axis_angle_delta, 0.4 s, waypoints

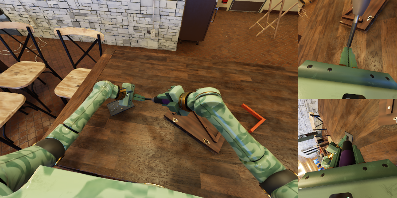R 459 6 964, 44 63 -64, -30 -57 -76, 33. L 526 114 867, 35 -71 -60, -84 4 -54, 2. Base. Camera 130 12 1395, 60 10 -79, 16 -99 0

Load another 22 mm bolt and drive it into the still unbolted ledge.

right position: 0.0 0.1 -0.1; rotation: 0.52 -0.74 -0.42 0.4; gripper: 2.2
left position: 0.0 -0.1 0.1; rotation: 0.04 0.50 -0.87 1.0; gripper: 0.0
base: 0.0 0.0 0.0
